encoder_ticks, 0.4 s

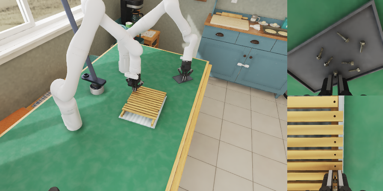R joints 77 38 24 104 -21 43 -128, 276 68 79, 0 0 -100, -100 -7 0, 6. L joints -12 48 19 96 -46 50 -51, 555 430 30, 11 -32 -94, 94 34 0, 8. Camera 678 -801 889, -26 69 -67, 92 40 5
2929,2475,2320,3228,1810,2541,586,6,1913,2599,2260,3135,1522,2619,1472,8

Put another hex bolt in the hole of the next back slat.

2927,2483,2317,3226,1806,2536,587,7,1912,2599,2260,3135,1522,2618,1473,0
